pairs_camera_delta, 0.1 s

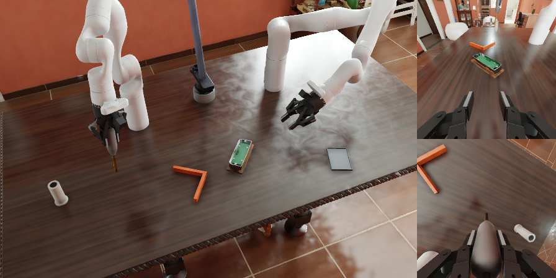R -327 -4 1295, -1 81 59, -72 40 -57, 35. L 318 -70 1524, -78 63 8, -43 -62 65, 45. Camera 1132, -4 -71 -70

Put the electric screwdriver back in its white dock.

R: position x=-37 y=+6 z=-11 rotation rx=+1.5 ry=+0.3 rz=-0.4 grip=-10 | L: position x=+0 y=+0 z=+0
